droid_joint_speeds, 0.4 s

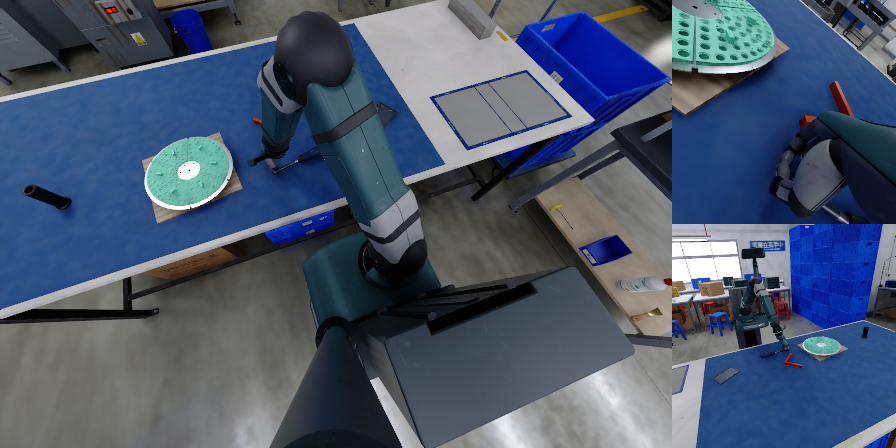R joints -22 36 115 2 16, 525 216 6, -22 9 -97, 97 15 -20, 0, tips 18 41 106, 19 53 107, 7 45 63. Torso joints 544. Base. Camera -7 155 710, 34 -12 -93, -33 -95 0

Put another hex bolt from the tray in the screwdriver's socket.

[0.02, 0.01, -0.02, 0.09, 0.00, 1.00, 0.000, 0.000, 0.000, 0.000, 0.000, 0.000, 0.000, 0.000, 0.000, 0.000, 0.000, 0.000, 0.000]
